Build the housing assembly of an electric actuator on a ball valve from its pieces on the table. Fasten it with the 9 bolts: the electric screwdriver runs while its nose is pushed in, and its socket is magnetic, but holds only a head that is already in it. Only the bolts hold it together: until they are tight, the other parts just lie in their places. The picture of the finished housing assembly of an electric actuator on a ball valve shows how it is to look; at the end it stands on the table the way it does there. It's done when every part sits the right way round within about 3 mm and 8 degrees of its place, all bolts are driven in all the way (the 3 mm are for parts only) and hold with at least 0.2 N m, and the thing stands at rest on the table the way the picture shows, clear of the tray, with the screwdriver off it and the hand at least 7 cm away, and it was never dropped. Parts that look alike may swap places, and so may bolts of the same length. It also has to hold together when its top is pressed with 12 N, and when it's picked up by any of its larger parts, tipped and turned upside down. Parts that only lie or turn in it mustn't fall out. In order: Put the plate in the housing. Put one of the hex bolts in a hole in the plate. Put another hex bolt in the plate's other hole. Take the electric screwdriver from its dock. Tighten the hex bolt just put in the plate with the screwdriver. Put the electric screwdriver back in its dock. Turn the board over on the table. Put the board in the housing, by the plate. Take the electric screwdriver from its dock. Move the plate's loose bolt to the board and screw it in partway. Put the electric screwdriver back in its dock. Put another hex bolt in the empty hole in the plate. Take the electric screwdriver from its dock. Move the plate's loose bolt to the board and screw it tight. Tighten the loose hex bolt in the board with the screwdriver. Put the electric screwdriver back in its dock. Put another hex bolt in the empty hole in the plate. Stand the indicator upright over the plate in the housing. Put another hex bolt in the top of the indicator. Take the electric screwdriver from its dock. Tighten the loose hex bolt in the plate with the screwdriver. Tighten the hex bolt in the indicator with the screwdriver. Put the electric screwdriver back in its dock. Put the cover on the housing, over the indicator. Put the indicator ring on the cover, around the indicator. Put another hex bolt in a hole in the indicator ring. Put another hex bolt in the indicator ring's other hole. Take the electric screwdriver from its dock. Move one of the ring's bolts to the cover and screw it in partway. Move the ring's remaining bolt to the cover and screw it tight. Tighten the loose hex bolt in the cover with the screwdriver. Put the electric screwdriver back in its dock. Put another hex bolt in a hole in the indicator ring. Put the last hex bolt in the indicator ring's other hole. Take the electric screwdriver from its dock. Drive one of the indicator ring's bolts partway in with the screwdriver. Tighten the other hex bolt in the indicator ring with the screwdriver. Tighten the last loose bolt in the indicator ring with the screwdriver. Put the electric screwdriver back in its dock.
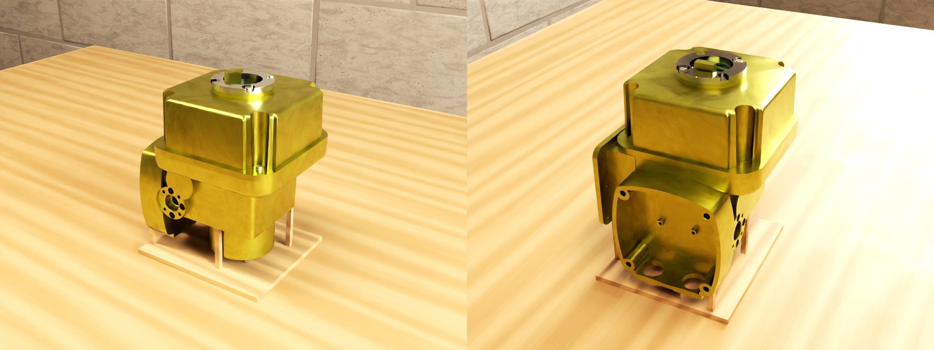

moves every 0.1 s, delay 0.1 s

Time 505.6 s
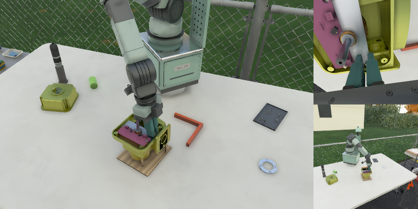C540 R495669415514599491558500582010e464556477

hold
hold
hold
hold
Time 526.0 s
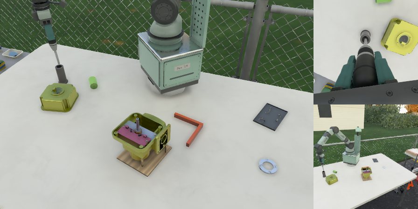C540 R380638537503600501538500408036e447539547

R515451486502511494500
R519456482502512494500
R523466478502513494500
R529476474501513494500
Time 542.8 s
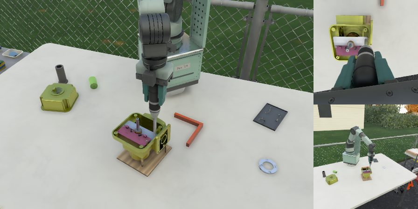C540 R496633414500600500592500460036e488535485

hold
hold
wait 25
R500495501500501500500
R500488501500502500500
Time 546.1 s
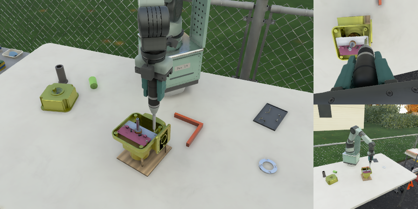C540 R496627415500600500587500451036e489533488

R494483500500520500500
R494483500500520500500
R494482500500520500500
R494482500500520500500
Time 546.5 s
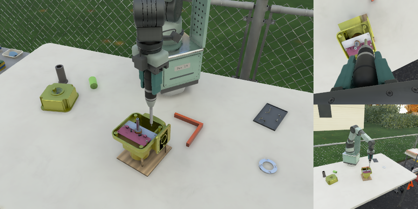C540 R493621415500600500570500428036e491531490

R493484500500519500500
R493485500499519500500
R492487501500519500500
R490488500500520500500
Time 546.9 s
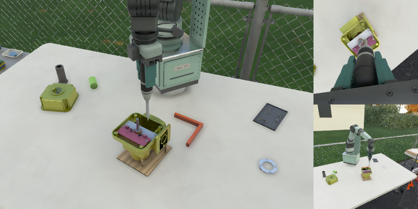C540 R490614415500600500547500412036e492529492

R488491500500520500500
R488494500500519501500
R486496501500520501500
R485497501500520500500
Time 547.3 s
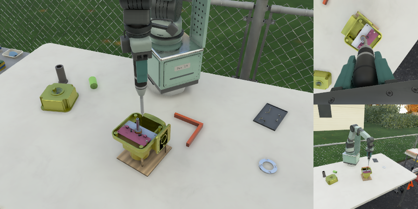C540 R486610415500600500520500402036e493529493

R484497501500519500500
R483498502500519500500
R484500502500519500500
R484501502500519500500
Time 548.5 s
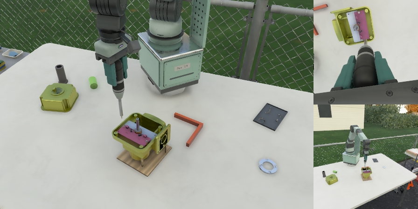C540 R469616417499600500438500421036e491530491

R495515500500519500500
R495515500500519500500
R495513500500518500500
R496511501500516500500
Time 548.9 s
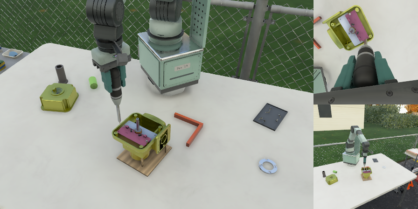C540 R467622417500600500419500441036e491532488

R496508501500512500500
R497505500500508500500
R499502500500504500500
hold
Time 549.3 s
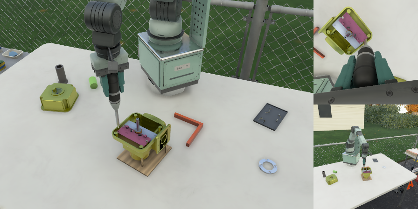C540 R465626417500600500410500457036e491533487

hold
hold
hold
hold
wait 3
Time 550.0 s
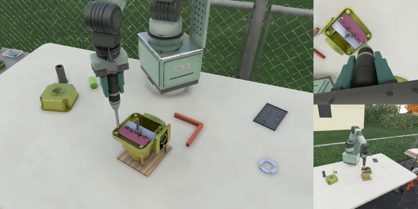C540 R465627417500600500409500458036e491533487

hold
hold
hold
hold
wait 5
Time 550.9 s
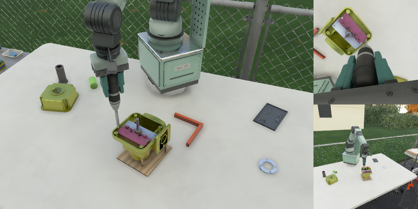C540 R465627417500600500409500458036e491533487

hold
hold
hold
hold
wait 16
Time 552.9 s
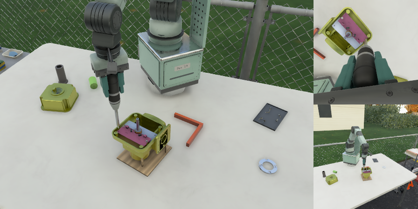C540 R465627417500600500409500458036e491533487

hold
hold
hold
hold
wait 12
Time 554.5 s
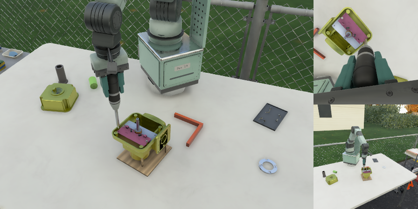C540 R465627417500600500409500458036e491533487

hold
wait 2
R499502500
R499505500
R499506499
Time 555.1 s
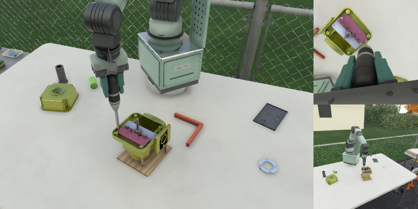C540 R465627417500600500409500458036e491533486

R499505499
R500504500
R500502500
hold
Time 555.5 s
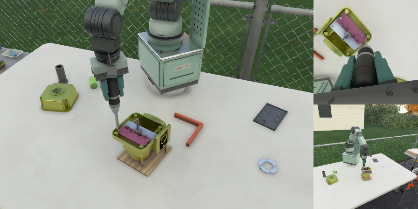C540 R465630417500600500409500458036e490534485

hold
hold
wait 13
R501499501
hold
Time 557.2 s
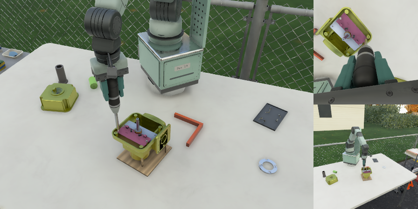C540 R465630417500600500409500458036e490534485

hold
hold
hold
hold
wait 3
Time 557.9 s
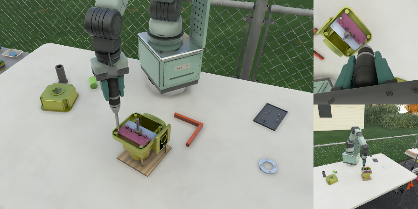C540 R465630417500600500409500458036e490534485

R500500500
hold
R500501500
hold
R500500500
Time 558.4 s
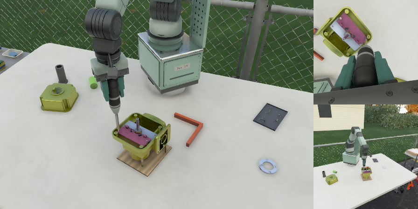C540 R465631417500600500409500458036e490534485

R500500500
hold
R500500500
R500500500
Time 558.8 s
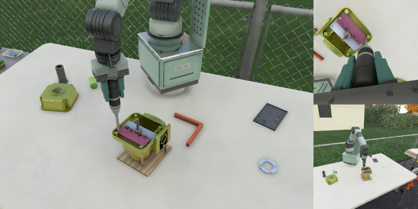C540 R465631417500600500409500458036e490534485

R500501500
hold
hold
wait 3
Re505500499
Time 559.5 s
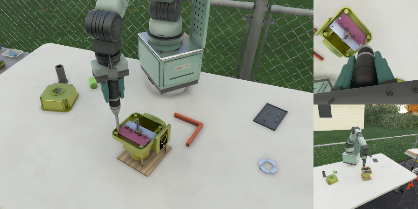C540 R465632417500600500409500458036e490535485

hold
R500500500
R500501501
R500501501
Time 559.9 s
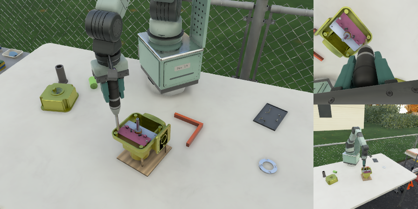C540 R465632417500600500409500458036e491535484

R500501500
hold
R500501500
hold
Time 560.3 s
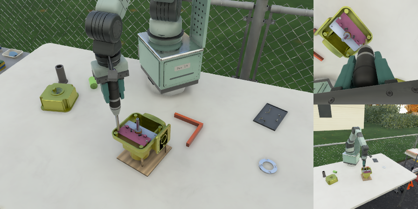C540 R465632417500600500409500458036e491535484

hold
R500500500
hold
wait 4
Re505500498
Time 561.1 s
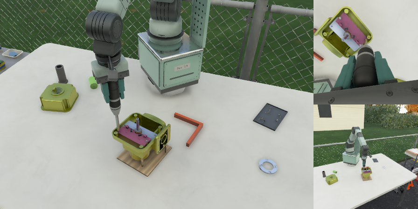C540 R465632417500600500409500458036e491535484

hold
R500500499
R500500498
R501500498
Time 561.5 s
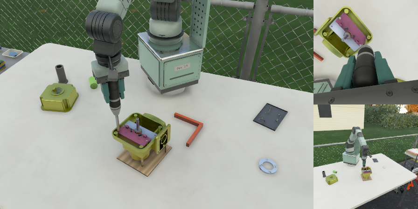C540 R465632417500600501409500458036e493535484

R502500500
R501500502
R500500503
R498500502
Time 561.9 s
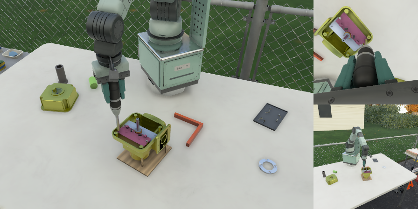C540 R466632417499600500409499458036e493535484

R497500500
R497500499
R499500498
R501500498
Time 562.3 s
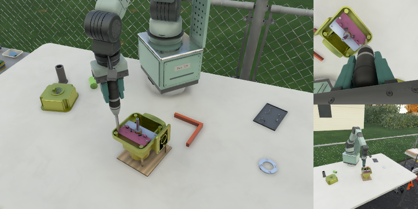C540 R465632418501600500409501458036e492535484

R502500498
R502500500
R501500501
R500500502
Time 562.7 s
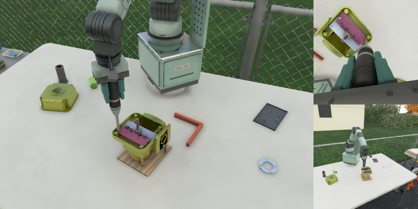C540 R465632417500600501409500458036e493535483

R499500502
R498500501
R498500499
hold
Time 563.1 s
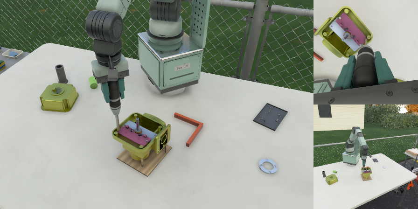C540 R465632418500600500409500458036e492535484

R500500498
R501500499
hold
R501500500
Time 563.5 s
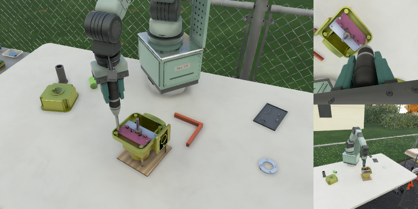C540 R465632417500600501409501458036e492535483

R501500501
R500500501
R499500501
R498500500
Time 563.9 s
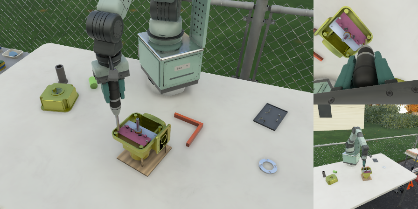C540 R465632418500600500409500458036e493535484

hold
R499500499
R500500500
R501500500
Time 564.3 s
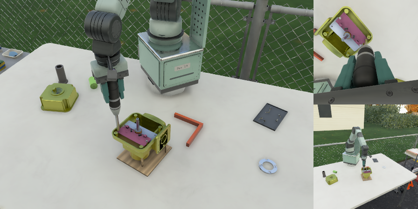C540 R465632417501600500409501458036e492535484

hold
hold
hold
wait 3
Re509501497
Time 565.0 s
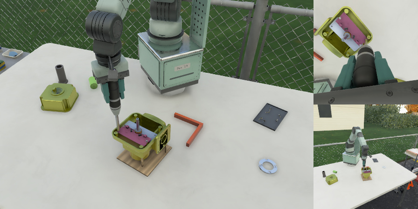C540 R465632417500600500409500458036e493535484

hold
hold
hold
hold
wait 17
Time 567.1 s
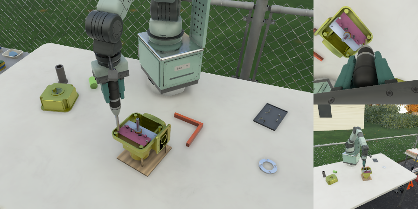C540 R465632417500600500409500458036e495535483

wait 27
R500501500
R500502500
hold
R500503500
hold
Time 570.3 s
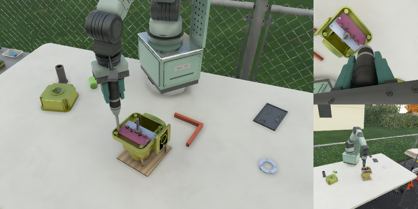C540 R465633417500600500409500458036e495535483

hold
hold
R500503500
hold
hold
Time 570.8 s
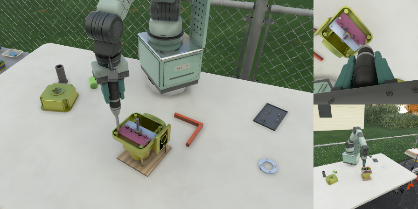C540 R465633417500600500409500458036e495535483

hold
R500503500
hold
hold
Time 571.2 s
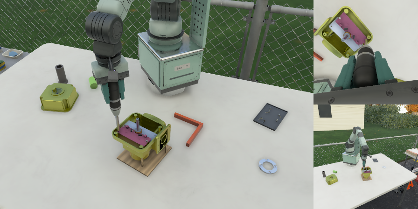C540 R465633417500600501409500458036e495535483

hold
hold
R500503500
hold
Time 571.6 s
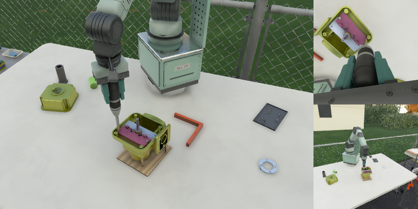C540 R465633417500600501409500458036e495535483

hold
hold
hold
hold
